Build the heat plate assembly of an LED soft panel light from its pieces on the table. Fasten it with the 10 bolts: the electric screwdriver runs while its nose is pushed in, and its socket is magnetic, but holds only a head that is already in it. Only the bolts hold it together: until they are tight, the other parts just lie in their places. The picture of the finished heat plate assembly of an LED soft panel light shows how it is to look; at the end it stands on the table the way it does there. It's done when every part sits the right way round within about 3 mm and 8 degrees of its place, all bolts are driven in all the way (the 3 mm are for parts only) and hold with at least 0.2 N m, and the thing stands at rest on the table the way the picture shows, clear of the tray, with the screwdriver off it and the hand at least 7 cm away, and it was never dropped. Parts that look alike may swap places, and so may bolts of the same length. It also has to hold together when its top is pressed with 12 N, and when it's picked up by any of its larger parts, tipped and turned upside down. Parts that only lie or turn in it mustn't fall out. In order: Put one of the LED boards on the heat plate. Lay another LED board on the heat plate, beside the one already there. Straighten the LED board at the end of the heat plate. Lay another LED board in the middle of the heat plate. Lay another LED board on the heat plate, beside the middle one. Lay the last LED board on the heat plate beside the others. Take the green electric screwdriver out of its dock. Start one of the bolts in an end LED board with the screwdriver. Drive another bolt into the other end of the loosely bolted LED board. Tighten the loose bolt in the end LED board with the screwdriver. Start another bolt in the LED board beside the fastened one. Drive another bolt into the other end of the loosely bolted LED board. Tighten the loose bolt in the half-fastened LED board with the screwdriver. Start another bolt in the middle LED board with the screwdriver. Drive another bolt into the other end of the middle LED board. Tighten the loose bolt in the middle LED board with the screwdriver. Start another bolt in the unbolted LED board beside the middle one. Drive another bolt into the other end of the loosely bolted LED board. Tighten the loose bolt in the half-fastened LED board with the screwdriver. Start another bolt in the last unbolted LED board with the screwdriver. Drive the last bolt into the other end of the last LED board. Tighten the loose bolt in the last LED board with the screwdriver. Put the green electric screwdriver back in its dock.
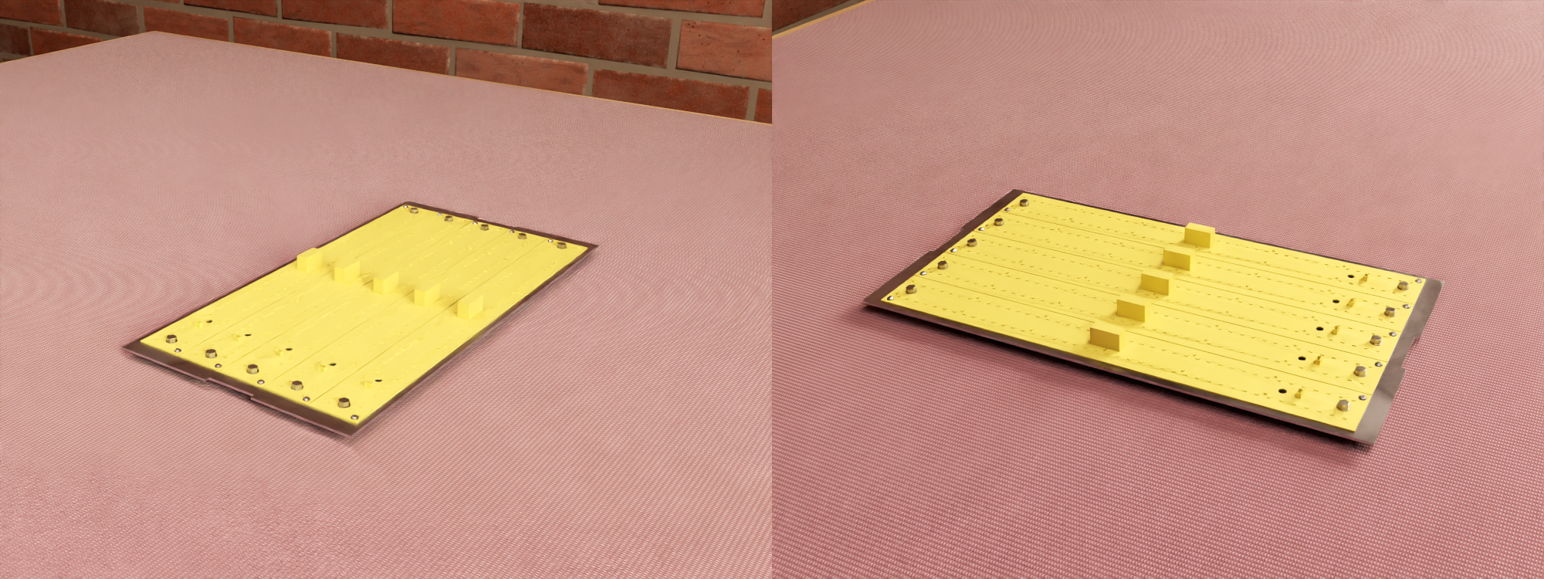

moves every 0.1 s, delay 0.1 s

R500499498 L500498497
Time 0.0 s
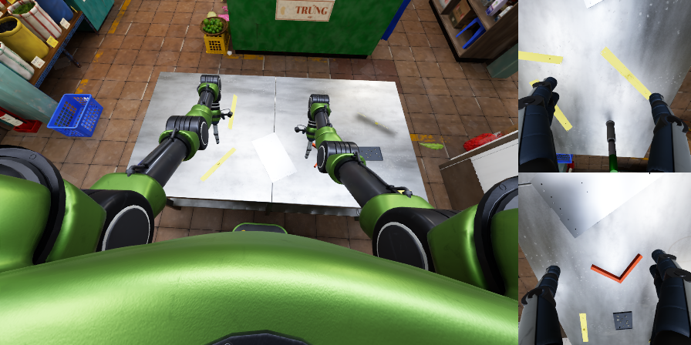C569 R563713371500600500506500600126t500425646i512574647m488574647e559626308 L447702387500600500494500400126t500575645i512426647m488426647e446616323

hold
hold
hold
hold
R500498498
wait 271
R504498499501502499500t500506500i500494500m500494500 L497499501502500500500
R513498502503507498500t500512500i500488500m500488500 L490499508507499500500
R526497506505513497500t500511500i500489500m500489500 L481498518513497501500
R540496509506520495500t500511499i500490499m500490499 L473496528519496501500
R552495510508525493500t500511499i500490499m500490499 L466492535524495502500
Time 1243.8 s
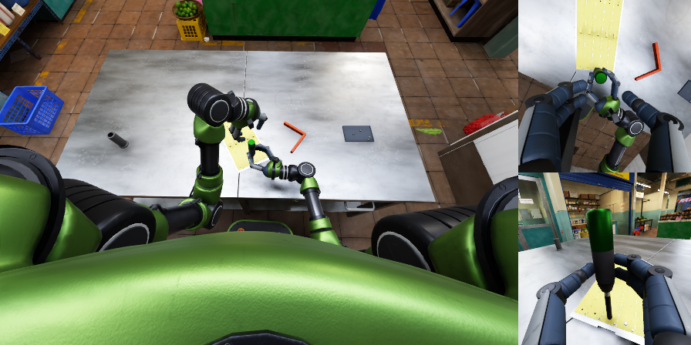C569 R493674338426499568568500574023t500479645i512520646m488519647e558655230 L492635337507598518588485545050t500534645i512467646m488467647e454652272

L500502500500499500500
L501508501497495500500
L502517503494491501500
L502525505490486502500
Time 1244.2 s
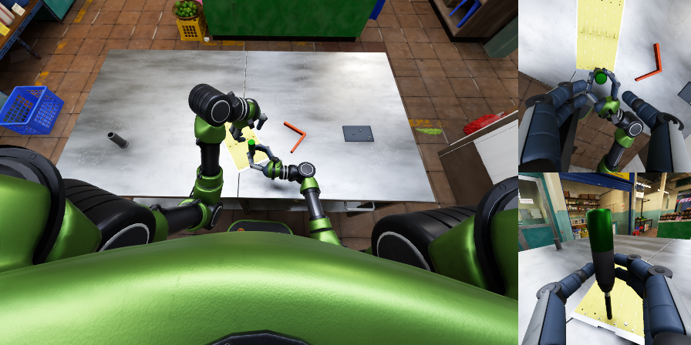C569 R493674338426499568568500574023t500479645i512520646m488519647e558655230 L492636337506598517587486548050t500534645i512467646m488467647e454652271

L501532506488484503500
L500535506488484503500
L500537505491487503500
L501534503495492502500
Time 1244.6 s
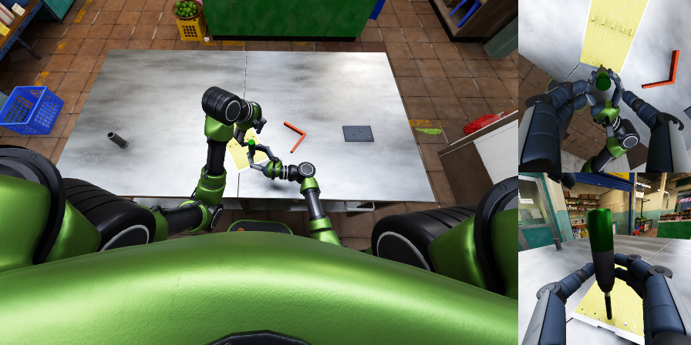C569 R493674338426499568568500574023t500479645i512520646m488519647e557655230 L492647339501600504577497564050t500534645i512467646m488467647e454653270

R500500498 L501531502
L500524500
L499518500m500501500
Lt500491499i500507499m500507499
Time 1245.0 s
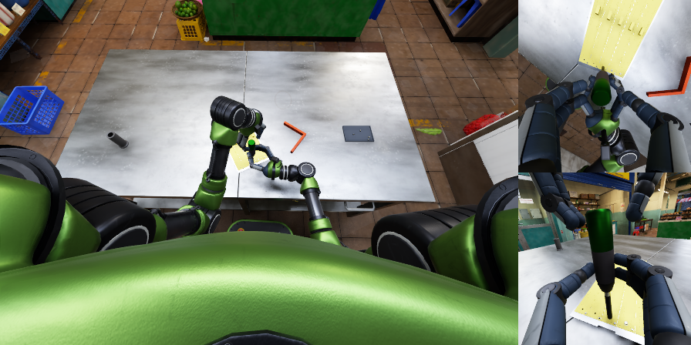C569 R493674338426499568568500574023t500479645i512520646m488519647e558655230 L493657340500600500574500567050t500534645i512467646m488467647e453654265

Lt500479494i500516496m500516496
Lt500471489i500524493m500523493
Lt500478492i500519495m500519495
Lt500481492i500516495m500522493
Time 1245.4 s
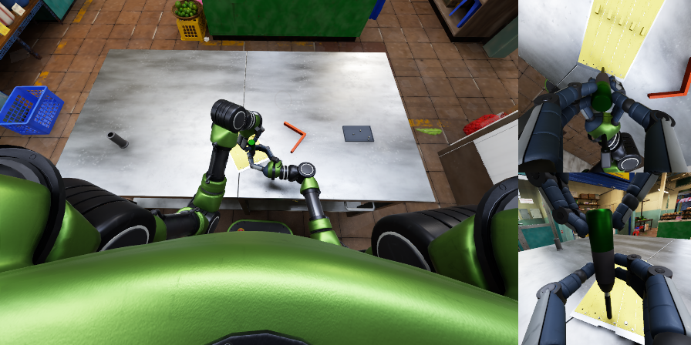C569 R493674338426499568568500574023t500479645i512520646m488519647e558655230 L492659340500600501574500567020t500517640i512482643m488478644e452654264

L500499499t500481492
Lt500477490i500517494m500525491
Li500517494m500525491
hold
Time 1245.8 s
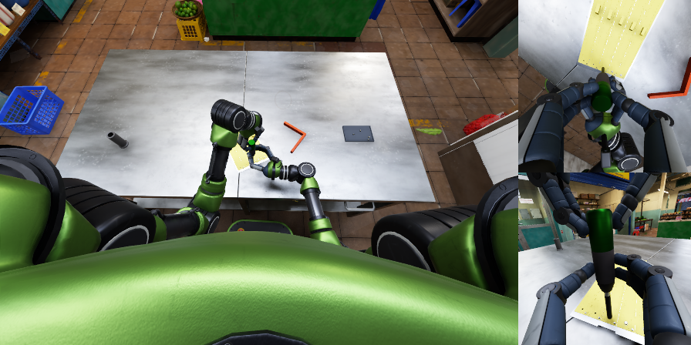C569 R493674338426499568568500574023t500479645i512520646m488520647e558655230 L492659340500600501574500567019t500516641i512484644m488478645e452654264

Lm500526490
hold
hold
hold
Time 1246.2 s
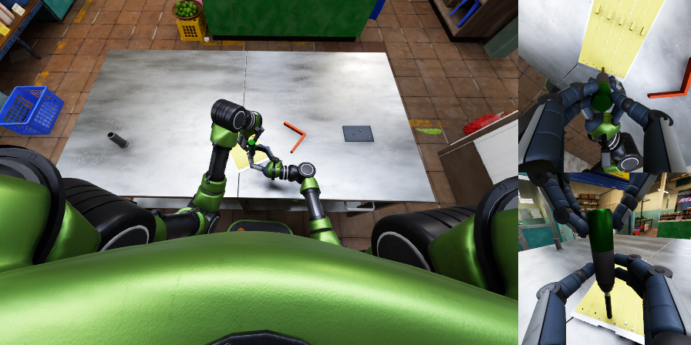C569 R493674338426499568568500574023t500479645i512520646m488520647e558655230 L492659340500600501574500567018t500516642i512484644m488478645e452654264

hold
R500502499 L500501499
R499503499 L500503499
R499505500 L500504499
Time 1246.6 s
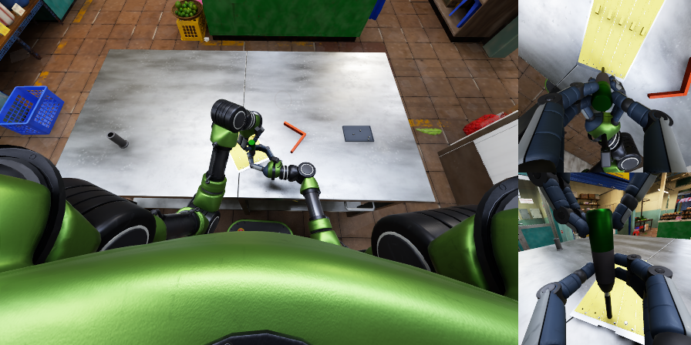C569 R494675338426499568568500574023t500479645i512520646m488520647e558655230 L492659340500600501574500567018t500516642i512484644m488478645e452654264

R499505500 L500504500
Rt500521492 L499504499
R499503500
hold
